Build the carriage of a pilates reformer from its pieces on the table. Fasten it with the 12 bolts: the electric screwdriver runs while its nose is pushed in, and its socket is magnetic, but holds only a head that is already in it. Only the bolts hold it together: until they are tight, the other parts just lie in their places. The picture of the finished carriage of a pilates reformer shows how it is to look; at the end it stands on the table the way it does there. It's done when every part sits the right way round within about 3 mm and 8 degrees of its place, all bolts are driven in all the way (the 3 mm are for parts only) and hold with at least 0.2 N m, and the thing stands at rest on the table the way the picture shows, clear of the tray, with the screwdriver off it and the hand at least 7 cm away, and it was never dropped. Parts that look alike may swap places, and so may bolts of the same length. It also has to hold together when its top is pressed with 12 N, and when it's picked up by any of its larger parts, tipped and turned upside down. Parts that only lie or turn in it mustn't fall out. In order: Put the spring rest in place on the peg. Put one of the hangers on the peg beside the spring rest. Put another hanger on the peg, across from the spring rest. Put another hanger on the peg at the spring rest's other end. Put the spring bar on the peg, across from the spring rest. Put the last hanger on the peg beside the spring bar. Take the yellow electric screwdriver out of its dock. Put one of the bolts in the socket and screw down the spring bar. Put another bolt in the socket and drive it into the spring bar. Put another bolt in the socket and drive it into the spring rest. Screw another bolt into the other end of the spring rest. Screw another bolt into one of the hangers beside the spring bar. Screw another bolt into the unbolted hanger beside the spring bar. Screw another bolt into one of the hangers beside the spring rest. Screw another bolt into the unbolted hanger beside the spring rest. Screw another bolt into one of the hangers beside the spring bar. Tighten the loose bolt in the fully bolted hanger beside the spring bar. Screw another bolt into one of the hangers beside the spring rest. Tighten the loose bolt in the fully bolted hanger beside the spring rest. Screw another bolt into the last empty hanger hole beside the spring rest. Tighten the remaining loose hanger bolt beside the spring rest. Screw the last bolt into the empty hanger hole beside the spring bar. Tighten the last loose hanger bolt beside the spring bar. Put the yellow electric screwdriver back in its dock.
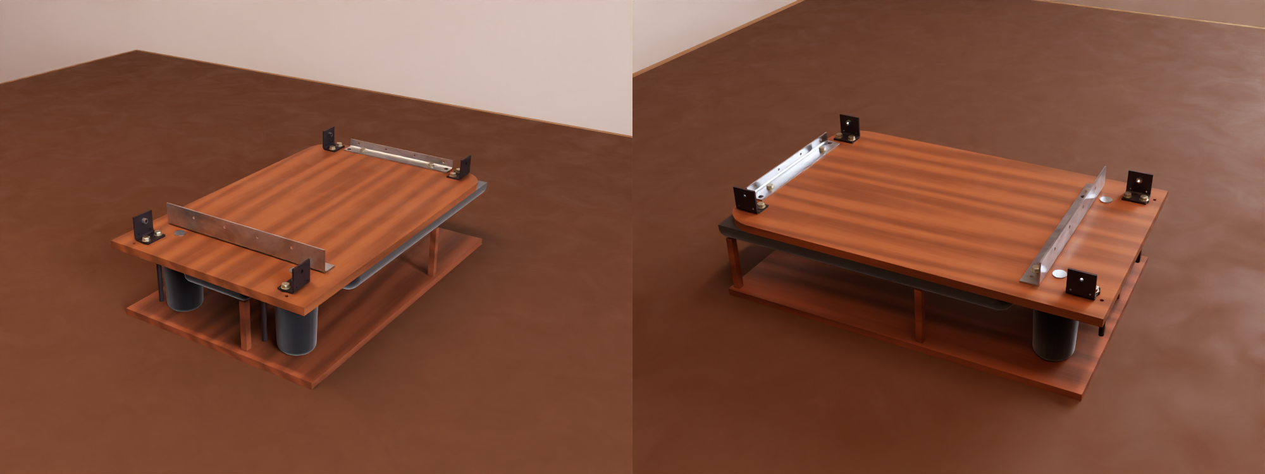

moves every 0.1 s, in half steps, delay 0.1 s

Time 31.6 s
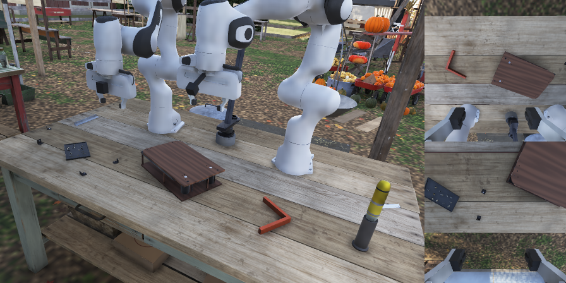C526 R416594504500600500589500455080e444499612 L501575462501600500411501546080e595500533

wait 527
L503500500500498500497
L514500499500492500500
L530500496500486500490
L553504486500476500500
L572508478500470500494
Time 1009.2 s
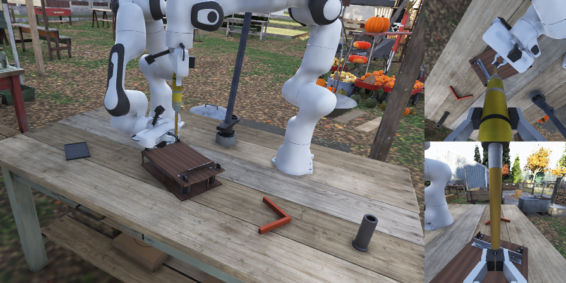C526 R476619495589500455455499411002e426513575 L475567496499600499475501597033e589500533

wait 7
R498502501
R498508501
R498512501
hold
hold
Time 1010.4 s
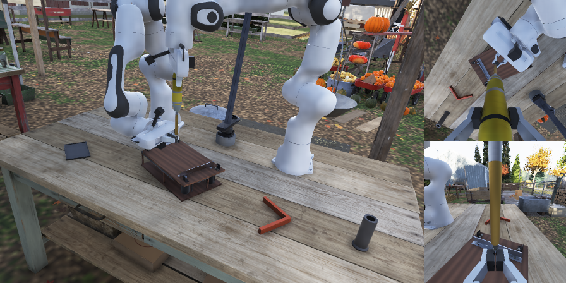C526 R476620495589499455455499411002e425514574 L475567496500600499475501597033e589500533

R502496499
R502494499
R500494500
R500492500
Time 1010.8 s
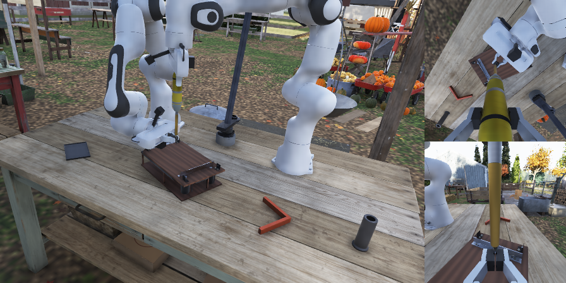C526 R476619495589500455455499411002e426514575 L475567496500600499475501597033e589500533

R501490502
R501492502
hold
hold
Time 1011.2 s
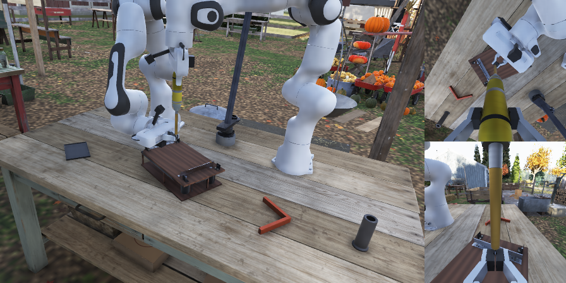C526 R476618495589500454454499411002e427513576 L475567496499600499475501597033e589500533

hold
hold
R500502500
R500504500
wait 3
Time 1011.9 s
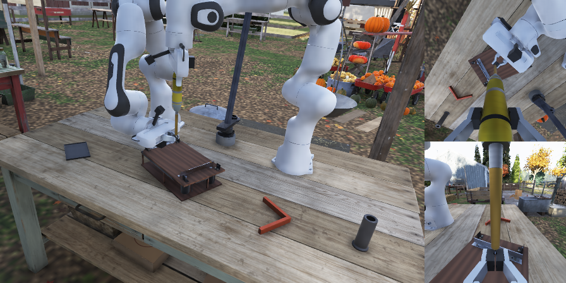C526 R476619495589500454454499411002e426513575 L475567496499600499475501597033e589500533

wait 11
R500508500
R500516500
R497518503
R494514505
R494510502
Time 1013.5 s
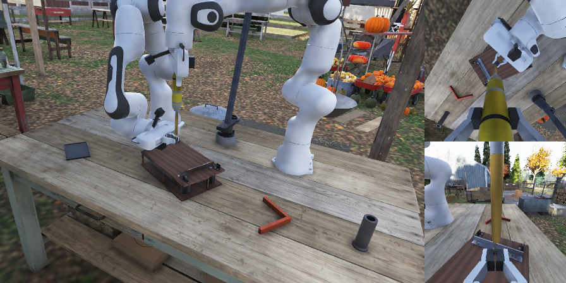C526 R476621495589499455455499411002e425515573 L475567496500600499475501597033e589500533

R498506501
hold
hold
hold
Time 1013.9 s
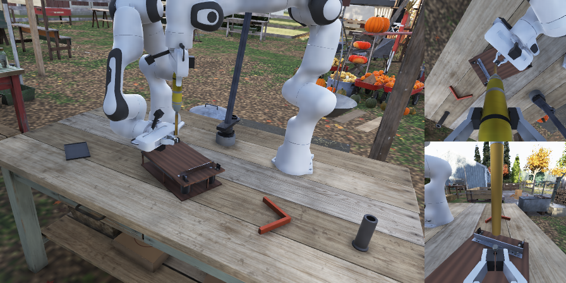C526 R475623496589500455455499411002e424515573 L475567496500600499475501597033e589500533

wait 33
R500500500500500500509
R503498497
R509496492
R511492494500500500509
R506492498500500500509
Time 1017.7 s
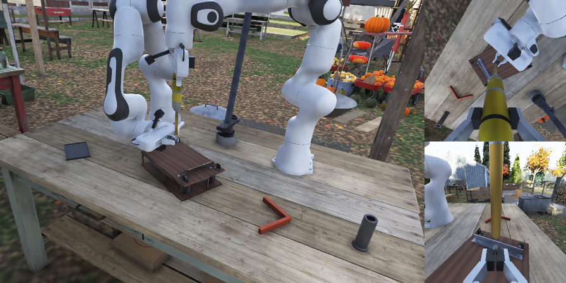C526 R476622495589500455455499411002e425515573 L475567496500600499475501597033e589500533

R498492501500500500509
R498492501
R497492500500500500509
R499492498
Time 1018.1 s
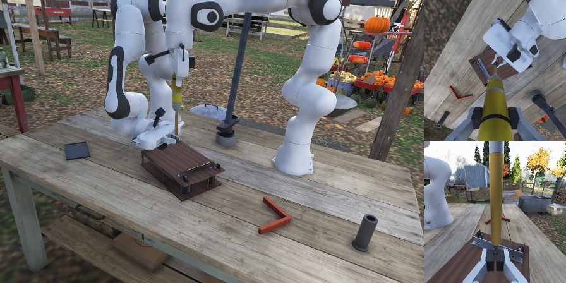C526 R476620495589500455455499411002e426514574 L475567496500600499475501597033e589500533

hold
R500496500
hold
hold
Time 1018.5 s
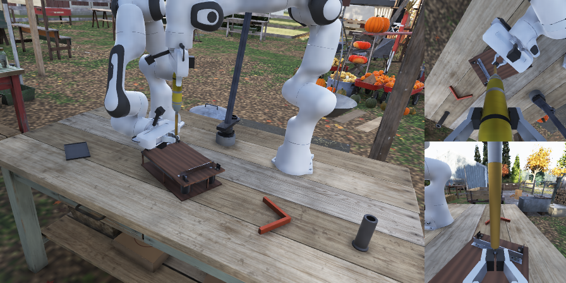C526 R476619495589500455455499411002e426514575 L475567496500600499475501597033e589500533

hold
R500502500500500500490
R498504501
R497508503
hold
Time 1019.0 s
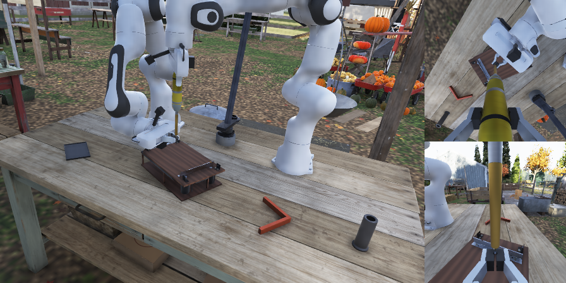C526 R476620495589500455455499411002e426514575 L475567496500600499475501597033e589500533

hold
hold
R500496500
R500492500
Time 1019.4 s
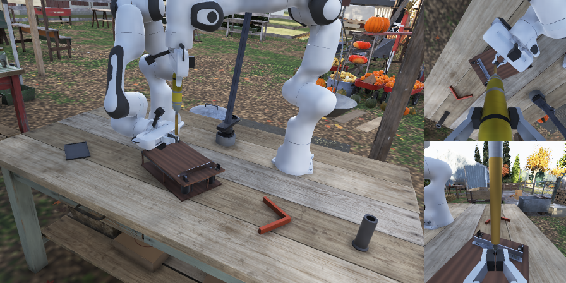C526 R476620495589500455455499411002e425514574 L475567496500600499475501597033e589500533

R499490498
R500490500
R500492500
R500492500
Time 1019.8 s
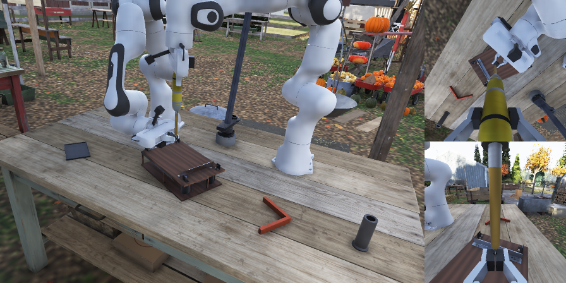C526 R476618495589500454454499411002e426513576 L475567496499600499475501597033e589500533

hold
hold
hold
R500500500
R500504497
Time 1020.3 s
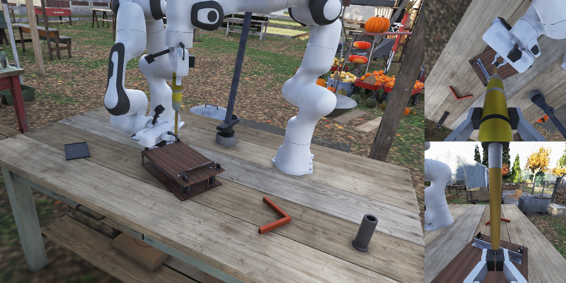C526 R476618495589500455455499411002e427513576 L475567496499600499475501597033e589500533

hold
R500502500
hold
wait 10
R500506500
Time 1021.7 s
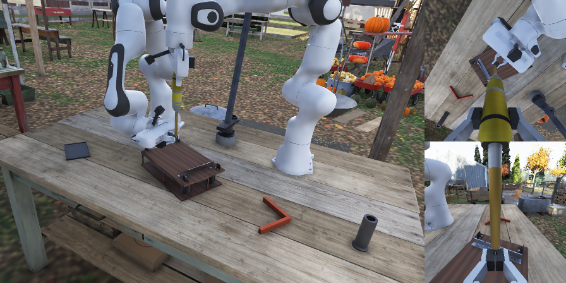C526 R476619495589500455455499411002e426513575 L475567496499600499475501597033e589500533

R500512500
R500510500
hold
R500498500
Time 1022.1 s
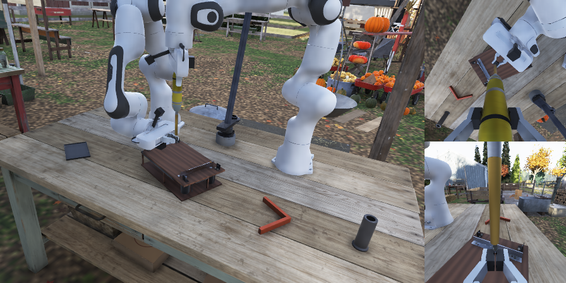C526 R476620495589499455455499411002e425514574 L475567496500600499475501597033e589500533

R500496500
R500492500
R500490500
R500490500
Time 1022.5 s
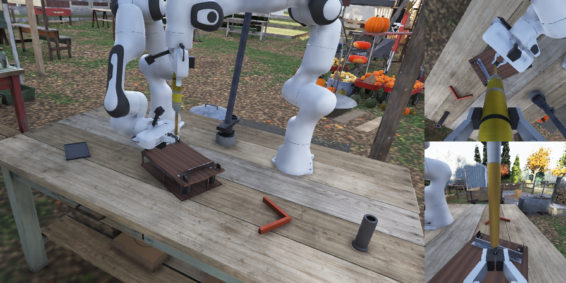C526 R476619495589500455455499411002e426514575 L475567496500600499475501597033e589500533

R498492501
hold
R500496500
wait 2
R500500500
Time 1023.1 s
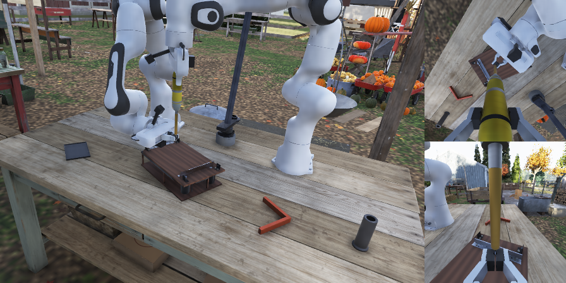C526 R476618495589500455455499411002e427513576 L475567496499600499475501597033e590500533

R500504500
hold
hold
R499500498
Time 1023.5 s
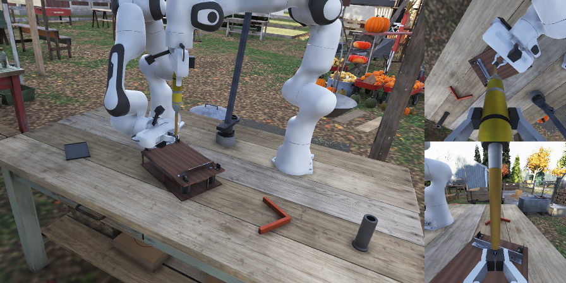C526 R476619495589500455455499411002e426513575 L475567496499600499475501597033e589500533

hold
hold
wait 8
R500502500
R500510500
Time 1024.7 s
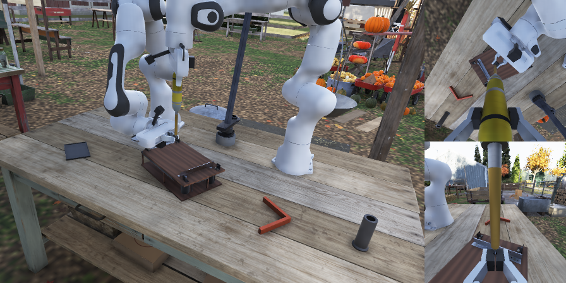C526 R476619495589500455455499411002e426513575 L475567496499600498475501597033e589500533

R498518501
R495518504
R494514505
hold
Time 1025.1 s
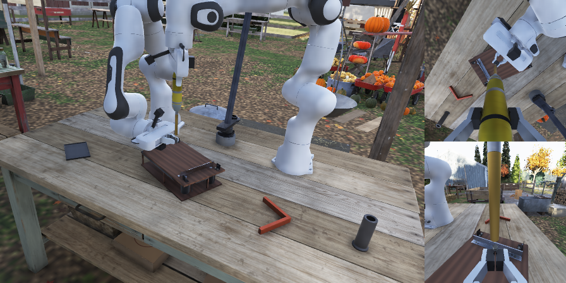C526 R475622495589500455455499411002e424515573 L475567496500600499475501597033e589500533

hold
hold
hold
hold
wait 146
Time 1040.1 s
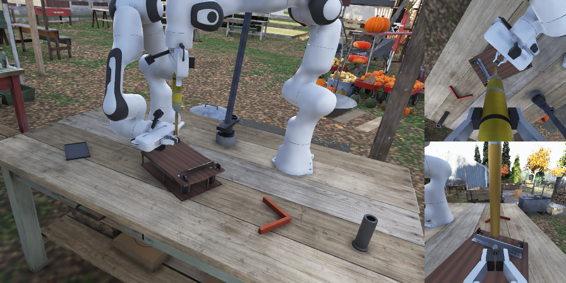C526 R475622495589500455455499411002e424515573 L475567496500600499475501597033e589500533

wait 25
R500500500500500500509
R506492498
R512484496
R512482496
R505488496
R499490498
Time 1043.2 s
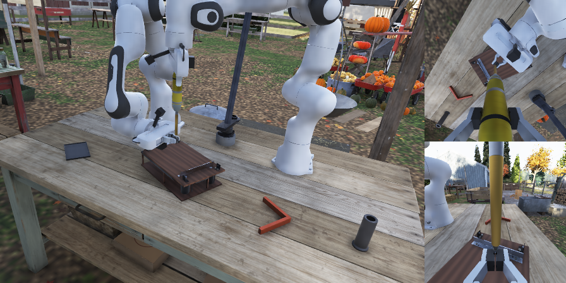C526 R477620495589500455455499411002e426514574 L475567496500600499475501597033e589500533

R500492500500500500509
R498492501500500500509
R498492501
R499492498500500500509
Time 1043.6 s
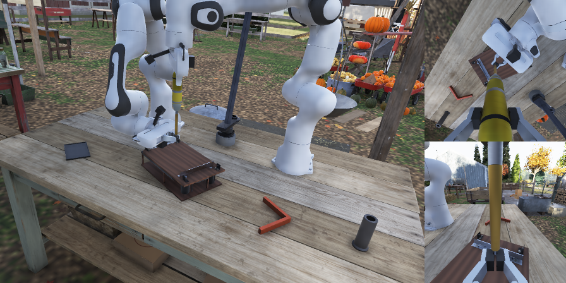C526 R477618495589500455455499411002e427513575 L475567496499600499475501597033e589500533

R500494500500500500509
hold
R500498500
hold
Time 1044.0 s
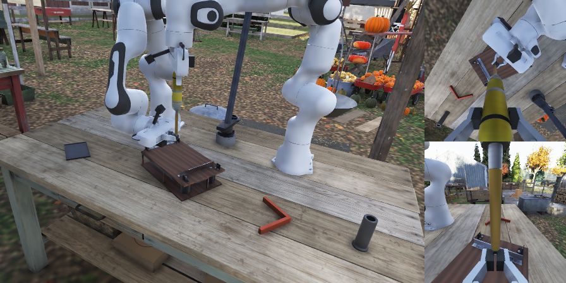C526 R476618495589500454454499411003e427513576 L475567496500600499475501597033e589500533

R502498499499500498490
R500502500
R497506503
hold
hold
